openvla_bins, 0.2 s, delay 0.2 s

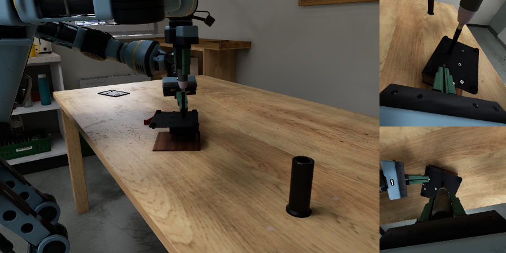R -21 -163 924, 2 95 31, 49 26 -83, 35. L -20 -60 1033, 16 80 -58, -98 8 -17, 2. Base. Camera 356, -2 -95 -31

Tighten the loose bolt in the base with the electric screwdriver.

128 129 129 128 128 128 0 128 128 128 128 128 128 1 128 128 128
